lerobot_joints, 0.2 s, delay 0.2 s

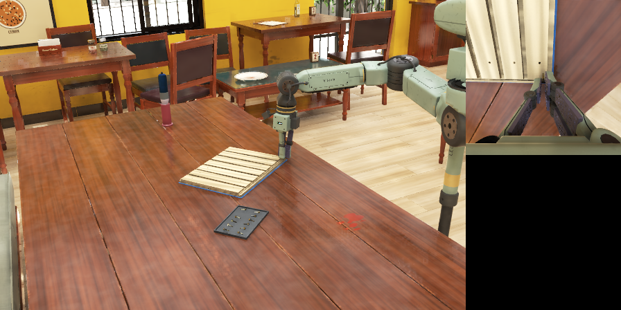R joints 109 99 -96 86 -80 82 32, 477 -526 32, 6 -2 -100, -82 -57 -4, 6. Torso joints 593. Base. Camera 1226 836 690, -35 -85 -39, -92 40 -5
{"j1.pos": 108.8, "j2.pos": 98.6, "j3.pos": -95.5, "j4.pos": 86.4, "j5.pos": -80.2, "j6.pos": 81.6, "j7.pos": 31.7, "grip.pos": 5, "t1.pos": 592.9, "forward.pos": 0.0, "left.pos": 0.0, "turn_left.pos": 0.0}

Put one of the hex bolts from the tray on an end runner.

{"j1.pos": 109.1, "j2.pos": 98.6, "j3.pos": -95.4, "j4.pos": 86.7, "j5.pos": -80.3, "j6.pos": 81.3, "j7.pos": 31.7, "grip.pos": 17, "t1.pos": 592.7, "forward.pos": 0.0, "left.pos": -0.2, "turn_left.pos": 0.0}
